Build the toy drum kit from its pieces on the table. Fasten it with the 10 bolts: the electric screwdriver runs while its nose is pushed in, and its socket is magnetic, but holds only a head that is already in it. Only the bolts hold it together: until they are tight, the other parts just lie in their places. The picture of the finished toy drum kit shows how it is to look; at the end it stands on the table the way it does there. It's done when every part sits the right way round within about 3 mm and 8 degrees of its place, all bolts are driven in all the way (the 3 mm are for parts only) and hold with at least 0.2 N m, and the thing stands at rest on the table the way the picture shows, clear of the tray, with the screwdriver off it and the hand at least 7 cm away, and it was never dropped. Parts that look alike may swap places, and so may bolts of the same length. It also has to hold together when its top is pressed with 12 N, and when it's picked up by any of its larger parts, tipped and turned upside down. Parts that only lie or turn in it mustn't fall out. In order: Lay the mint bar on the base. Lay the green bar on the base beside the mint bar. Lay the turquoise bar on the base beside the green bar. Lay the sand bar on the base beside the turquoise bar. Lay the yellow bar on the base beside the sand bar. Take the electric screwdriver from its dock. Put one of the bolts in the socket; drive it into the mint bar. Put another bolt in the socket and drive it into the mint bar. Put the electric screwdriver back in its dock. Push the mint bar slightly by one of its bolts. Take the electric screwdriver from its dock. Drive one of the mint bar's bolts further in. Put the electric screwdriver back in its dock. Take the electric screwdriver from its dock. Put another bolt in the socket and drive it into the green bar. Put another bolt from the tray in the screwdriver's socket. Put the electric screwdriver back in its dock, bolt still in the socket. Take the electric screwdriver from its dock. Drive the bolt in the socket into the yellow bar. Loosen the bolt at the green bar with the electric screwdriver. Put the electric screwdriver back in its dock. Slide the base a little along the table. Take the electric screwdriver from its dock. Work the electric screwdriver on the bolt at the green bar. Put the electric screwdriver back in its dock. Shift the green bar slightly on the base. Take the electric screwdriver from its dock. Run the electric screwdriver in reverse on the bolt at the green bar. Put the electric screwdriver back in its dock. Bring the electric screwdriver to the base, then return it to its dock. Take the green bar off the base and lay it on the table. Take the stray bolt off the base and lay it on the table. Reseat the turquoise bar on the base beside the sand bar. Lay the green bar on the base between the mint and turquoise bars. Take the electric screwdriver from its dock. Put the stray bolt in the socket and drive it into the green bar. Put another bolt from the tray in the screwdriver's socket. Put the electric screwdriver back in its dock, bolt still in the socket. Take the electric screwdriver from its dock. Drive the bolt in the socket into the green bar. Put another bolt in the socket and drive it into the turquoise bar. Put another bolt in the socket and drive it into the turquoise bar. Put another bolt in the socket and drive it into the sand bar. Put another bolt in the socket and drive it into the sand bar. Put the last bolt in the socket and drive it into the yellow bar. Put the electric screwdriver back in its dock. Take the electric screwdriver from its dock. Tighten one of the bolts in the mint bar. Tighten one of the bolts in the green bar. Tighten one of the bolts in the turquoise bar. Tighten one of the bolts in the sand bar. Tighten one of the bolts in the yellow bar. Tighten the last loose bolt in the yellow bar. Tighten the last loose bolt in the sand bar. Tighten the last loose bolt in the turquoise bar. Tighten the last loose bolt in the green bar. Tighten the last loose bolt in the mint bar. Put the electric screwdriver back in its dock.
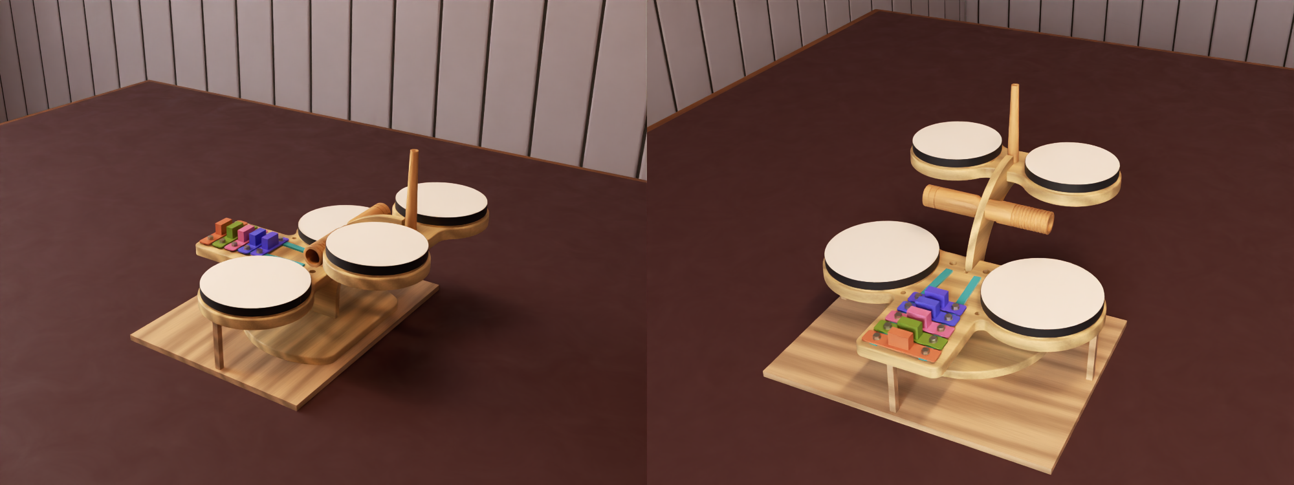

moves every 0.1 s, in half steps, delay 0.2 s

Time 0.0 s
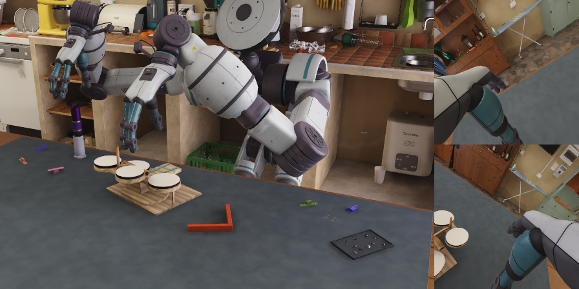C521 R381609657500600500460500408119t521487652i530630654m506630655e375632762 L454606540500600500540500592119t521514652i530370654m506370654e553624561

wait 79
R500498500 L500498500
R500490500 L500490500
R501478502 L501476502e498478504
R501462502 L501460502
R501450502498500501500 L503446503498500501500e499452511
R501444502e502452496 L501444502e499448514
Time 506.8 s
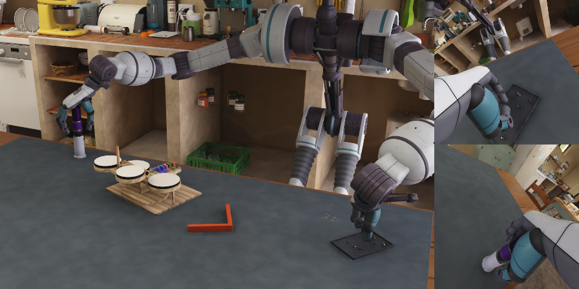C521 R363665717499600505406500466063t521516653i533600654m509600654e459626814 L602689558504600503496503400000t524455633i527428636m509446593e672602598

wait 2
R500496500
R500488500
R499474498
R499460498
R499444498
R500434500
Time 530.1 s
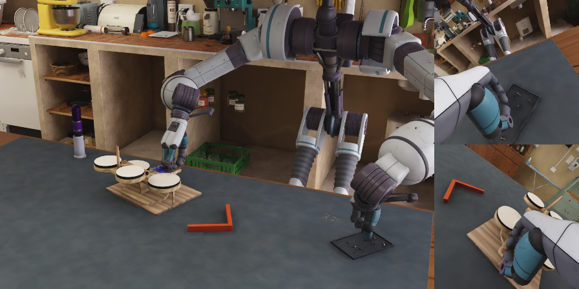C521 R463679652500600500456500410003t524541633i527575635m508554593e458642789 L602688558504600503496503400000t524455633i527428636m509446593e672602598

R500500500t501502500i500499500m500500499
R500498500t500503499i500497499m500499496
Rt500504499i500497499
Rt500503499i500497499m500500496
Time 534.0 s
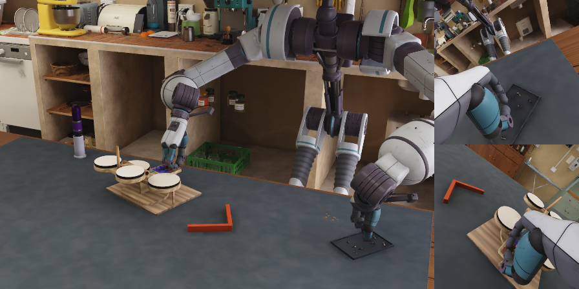C521 R463678652500600500456500410000t524544632i527573634m508556585e457642788 L602689558504600503496503400000t524455633i527428636m509446593e672602598

Rt501509498i501492498
Rt500506499m500500501
Rt499506498i501495498
Ri502494498
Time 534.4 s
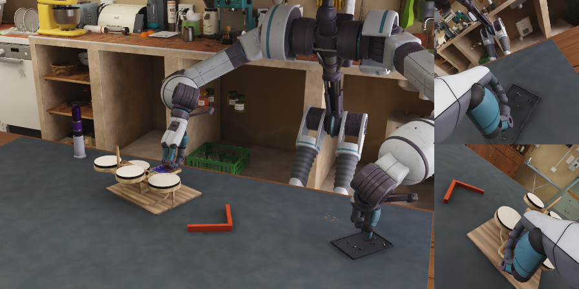C521 R463678652500600500456500410000t524548632i527569634m509556586e457642788 L602688558504600503496503400000t524455633i527428636m509446593e672602598

Rt498506498m500500501
Rt498507498i503494498
Rt498507498
Rt499507498i502494498
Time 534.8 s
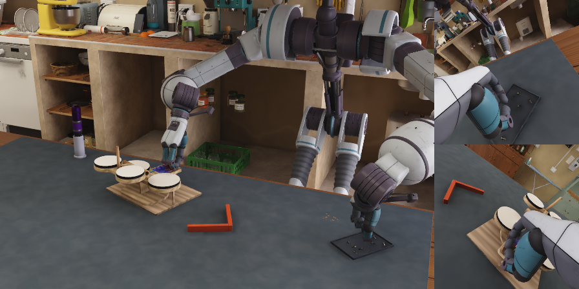C521 R463678652500600500456500410000t521551632i530567635m509556587e457642788 L602688558504600503496503400000t524455633i527428636m509446593e672602598

Rt500505499i501495498
hold
Rt495497501i503502501
Rt494495501i505504501
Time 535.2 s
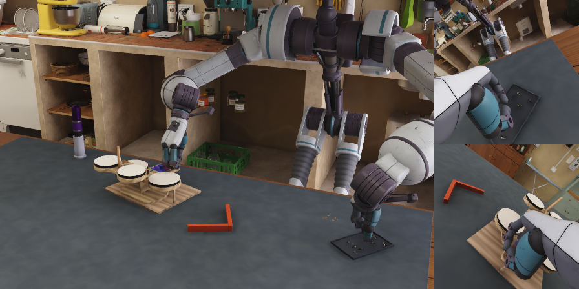C521 R463678652500600500456500410000t519557631i532562633m509556587e457642788 L602688558504600503496503400000t524455633i527428636m509446593e672602598

Rt494494501i505505501
Rt499493501i501505500
Rt505492501i495506500
Rt509492501i491506500
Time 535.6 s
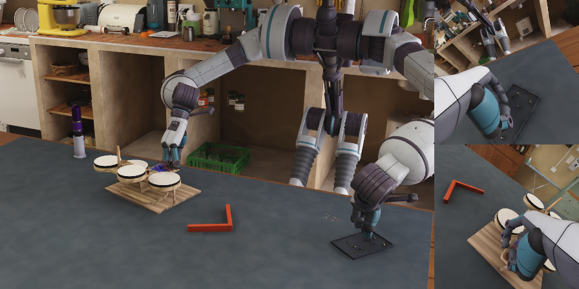C521 R463678652500600500456500410000t514551631i536568634m509556587e457642788 L602689558504600503496503400000t524455633i527428636m509446593e672602598

Rt509495501i492504500
Rt506499501i495499500
Rt503504500i499495499
Rt502508498i501492498
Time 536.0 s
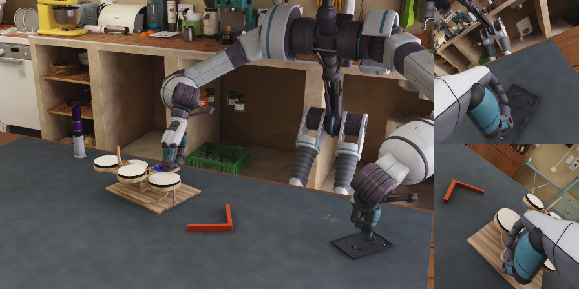C521 R463678652500600500456500410000t524545632i527573634m509556587e457642788 L602689558504600503496503400000t524455633i527428636m509446593e672602598

Rt500507498i501493498
hold
Rt499504499i501496499
Rt498504499i502496499
Rt497505499
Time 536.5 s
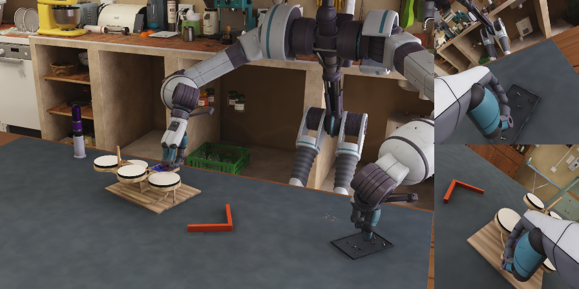C521 R463678652500600500456500410000t524551631i528567634m509556587e457642788 L602688558504600503496503400000t524455633i527428636m509446593e672602598

Rt497505499i502495498
Rt497506499i502495498
Ri502494498
Rt498505499
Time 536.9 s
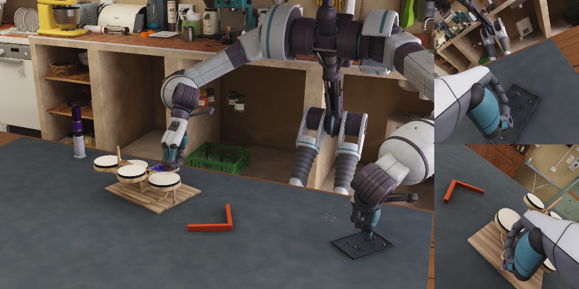C521 R463678652500600500456500410000t522553632i530566634m509556587e457642788 L602689558504600503496503400000t524455633i527428636m509446593e672602598

Rt498503499i500496498 L500500500
Rt497500500i502499499
Rt494497501i504502500
Rt493496501i504503500
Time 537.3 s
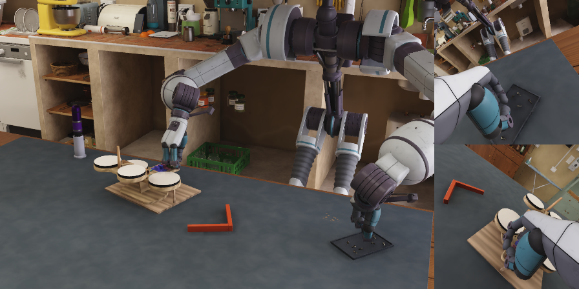C521 R463678652500600500456500410000t519555631i534564634m509556587e457642788 L602689558504600503496503400000t524455633i527428636m509446593e672602598

Rt497494501i502504500
Rt502491501i497506500
Rt508491501i493506500
Rt508493501i492505500
